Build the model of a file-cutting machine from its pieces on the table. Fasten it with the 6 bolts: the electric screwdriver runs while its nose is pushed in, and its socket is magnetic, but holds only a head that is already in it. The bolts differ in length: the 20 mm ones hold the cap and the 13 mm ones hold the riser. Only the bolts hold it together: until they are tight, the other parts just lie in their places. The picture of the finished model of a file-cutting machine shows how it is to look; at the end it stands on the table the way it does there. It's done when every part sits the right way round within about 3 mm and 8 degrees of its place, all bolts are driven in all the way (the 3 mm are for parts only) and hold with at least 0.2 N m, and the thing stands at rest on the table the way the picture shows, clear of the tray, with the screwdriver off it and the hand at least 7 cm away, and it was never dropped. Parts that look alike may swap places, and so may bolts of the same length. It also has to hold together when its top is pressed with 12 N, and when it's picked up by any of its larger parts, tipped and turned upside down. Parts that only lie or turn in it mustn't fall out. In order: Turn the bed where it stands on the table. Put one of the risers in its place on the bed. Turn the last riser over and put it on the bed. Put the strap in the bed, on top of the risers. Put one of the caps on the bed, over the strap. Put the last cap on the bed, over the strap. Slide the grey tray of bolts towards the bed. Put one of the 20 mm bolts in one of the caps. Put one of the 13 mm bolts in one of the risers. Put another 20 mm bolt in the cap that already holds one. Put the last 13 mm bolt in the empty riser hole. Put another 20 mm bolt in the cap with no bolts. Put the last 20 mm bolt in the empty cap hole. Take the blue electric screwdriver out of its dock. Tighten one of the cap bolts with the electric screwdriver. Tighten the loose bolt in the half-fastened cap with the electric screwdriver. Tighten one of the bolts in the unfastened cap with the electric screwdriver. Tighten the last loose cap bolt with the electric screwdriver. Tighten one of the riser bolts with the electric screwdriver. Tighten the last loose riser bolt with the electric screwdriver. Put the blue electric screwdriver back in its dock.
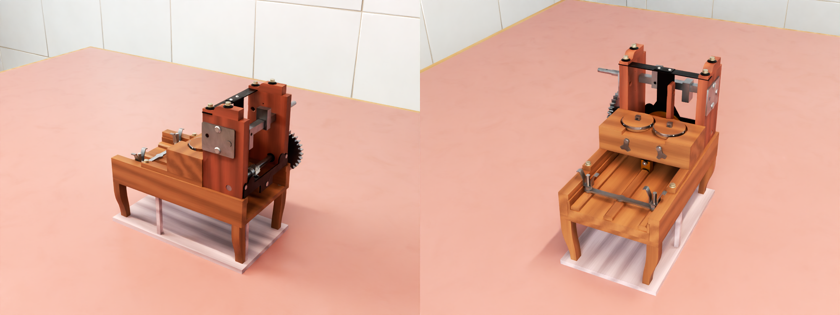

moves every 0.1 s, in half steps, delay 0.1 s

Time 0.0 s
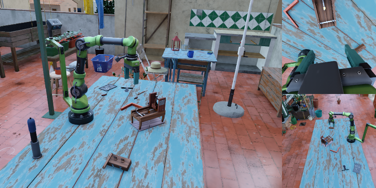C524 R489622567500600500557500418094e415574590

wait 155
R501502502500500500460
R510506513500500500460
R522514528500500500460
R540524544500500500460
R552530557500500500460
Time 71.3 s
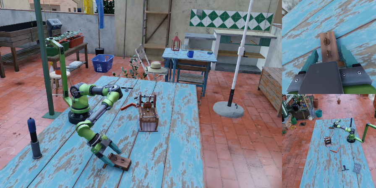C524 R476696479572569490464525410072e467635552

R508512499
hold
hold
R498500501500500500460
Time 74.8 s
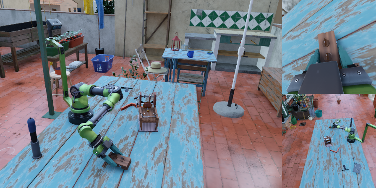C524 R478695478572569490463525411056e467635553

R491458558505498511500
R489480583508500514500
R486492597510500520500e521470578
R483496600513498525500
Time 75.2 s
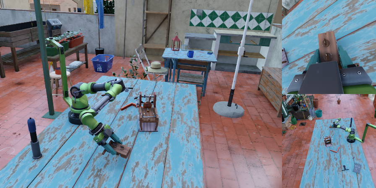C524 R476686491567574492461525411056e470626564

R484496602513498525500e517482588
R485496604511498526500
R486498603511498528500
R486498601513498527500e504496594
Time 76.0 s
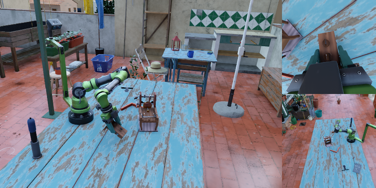C524 R470684536534594507452523415056e474621606

R484500602513500527500
R480498603511500528500e465512593
R479498602511500528500
R482500598511498526500
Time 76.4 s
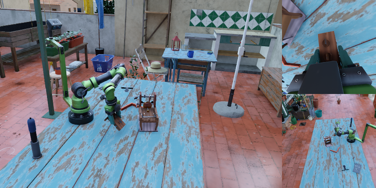C524 R466684559514598516448521417056e468624627

R482502598511498526500e449508575
R482502598511500528500
R485502599511500528500
R486502601511500528500e438502558
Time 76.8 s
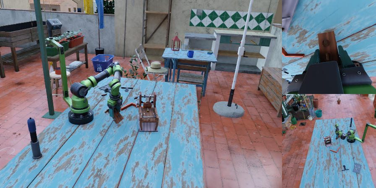C524 R462684580494597523445516418056e456626644

R483500605511500528500
R483498605511500528500
R482498603511500528500e437488535
R483498600511500526500
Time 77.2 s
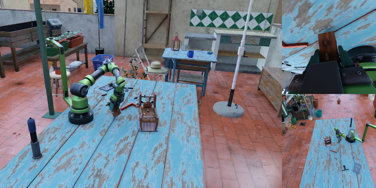C524 R459684603474592531442511419056e441625656

R482500598511498526500
R483500600511498528500e451460503
R484500602509500527500e457456496
R484502602508500525500e463462494
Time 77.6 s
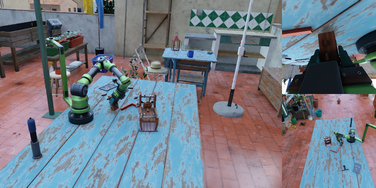C524 R455684625456582537441505420056e429620660

R483502600508500520500e467468494
R485504595506500515500e469480498
R490512571
R495518545503500503500e490510508
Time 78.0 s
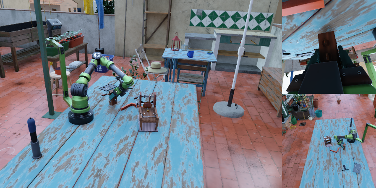C524 R451685647444572541441500419056e421614660

R498520522
R500520506
R503512501
hold
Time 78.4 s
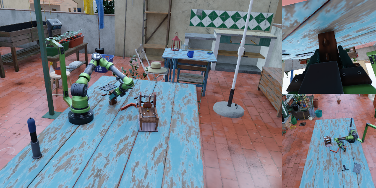C524 R451689653443571542441500419056e420617661

R500500500
hold
hold
hold
R500500500500500500514
R500500500500500500512
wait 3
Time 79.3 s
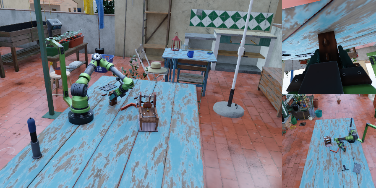C524 R451689653443571542441500419056e420617662

hold
hold
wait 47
R506494498
R515482489
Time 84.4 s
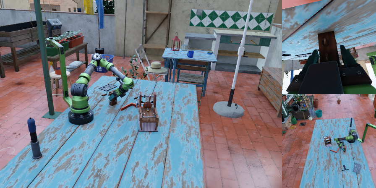C524 R451689653443571542441500419068e420617662

R527468482500500500504
R541452474501496502500
R550440469501488502500
R555432464501472502500
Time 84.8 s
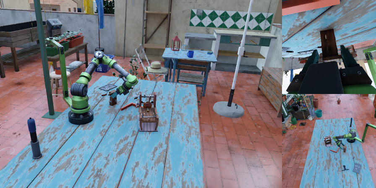C524 R458681648442570541443500418068e426611656

R554432463502458504500
R548440465502452504500e550462434
R543444467502448504500
R536444466500446504500
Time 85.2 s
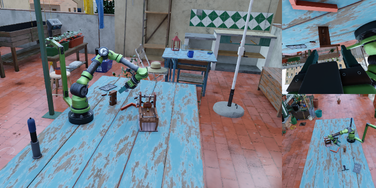C524 R470666640430568520472500404072e437599641

R517448467500448504500
R478460479500448504500
R444476491500446504500
R428494499500446504500e442474511
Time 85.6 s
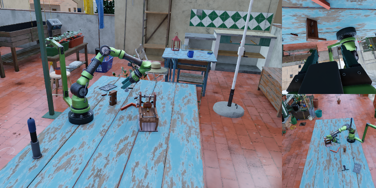C524 R469656635426566491513500401072e441593630

R426504505498448505500
R425508507498448505500
R426510509497446503500
R426508514497446503500
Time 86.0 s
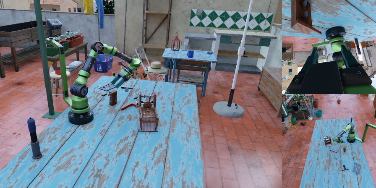C524 R453657636434564461551500414072e428587631

R427506522497448503500
R431508533497448503500
R440508542495448504500
R448506552494448502500
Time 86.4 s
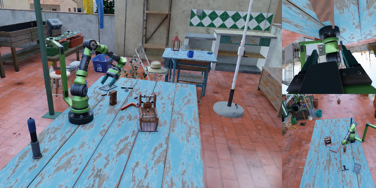C524 R437659642455561435582500443072e416584632

R453506559496448502500e461518536
R459508563496448502500
R464508565496448502500e478524535
R465510567496448502500e490526534
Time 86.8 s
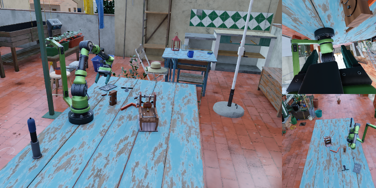C524 R427660655484558420598499480072e407587639

R465512567496448502500
R467512568496448500500e481534538
R478518561496448500500e488532533
R502534540496448500500e497526525
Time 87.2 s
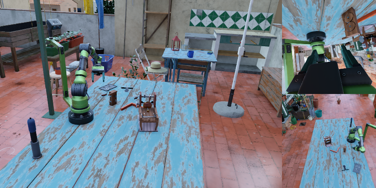C524 R420663670517555418598500521072e404594648

R526546515495448498500
R545546488497448497500e511492491
R552544470497448499500
R557542461497448499500
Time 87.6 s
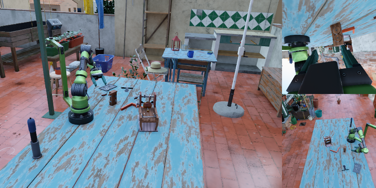C524 R426672671549552430582500558072e404597650

R560542458499454498500
R560540458499468498500
R552536463499482498500
R538528471
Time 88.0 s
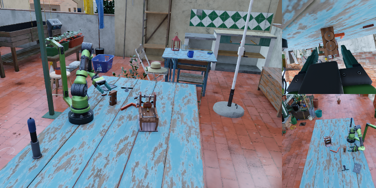C524 R440682662569550447561500579072e408592645

R525518481
R511508491
hold
hold
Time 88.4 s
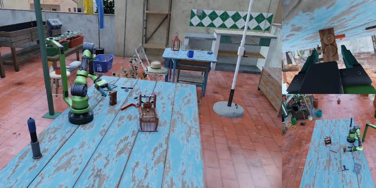C524 R444685659570550448560500580072e410592645

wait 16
R505506496
R512512488
R522516480
R527520476
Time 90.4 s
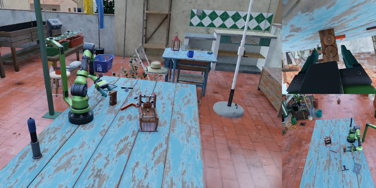C524 R445686657570550448560500580072e411592645

R526518479
R520512485
R510508494
R504504498500502500500
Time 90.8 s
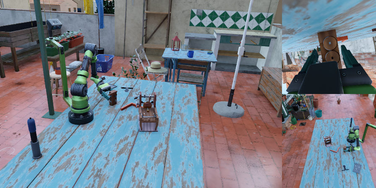C524 R451690653570550448560500580072e414593645

R502500499
R500498500500500500460
R500500500500500500460
R500500500500500500460
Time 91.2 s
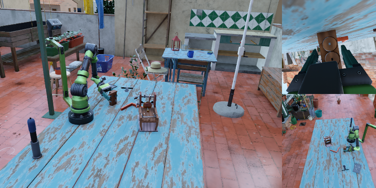C524 R451690653569550448561500580072e414593646

R500500500
R500500500500500500460
R500500500500500500460
R500500500500500500490
R500500500500500500490
R500500500500500500490
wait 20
R500496500
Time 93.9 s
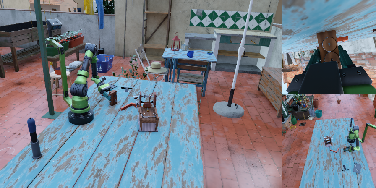C524 R451690653569550448561500580056e414593646

R504482498
R513466499502500504500
R537458506509498511500
R561458512517498519500
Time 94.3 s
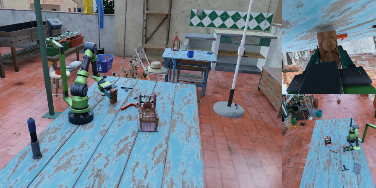C524 R453685653568552449560500580056e414591642

R572462516525498529500
R572470518531498537500
R575476514534496540500
R579482513534496540500
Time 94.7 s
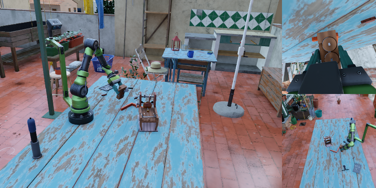C524 R469678656552577463559499580056e419582626

R582488509533496538500
R582496505535494537500
R582508500536494539500
R582518499536496539500
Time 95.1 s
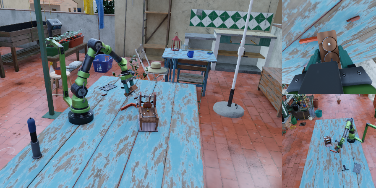C524 R488676657527596488558494582056e427580615

R578528496535496537500
R575534493535494537500
R572538492536494539500
R570542492536496539500
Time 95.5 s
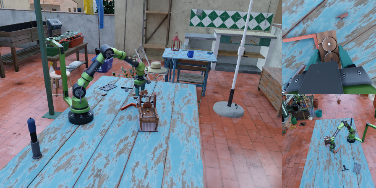C524 R505682656498599515557489581056e447588609

R567544494535496537500
R562542494532496535500
R553538493523498523500
R543534493511500511500
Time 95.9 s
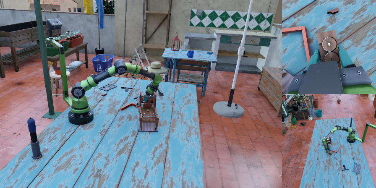C524 R520692654471588538558485580056e469611602

R525526498504500505500
R509520501
R502510499
hold
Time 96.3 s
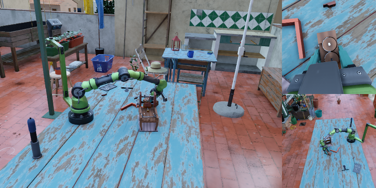C524 R525697654468585541559484579056e475623602

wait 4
R500500500500500500514
R500500500500500500512
hold
hold
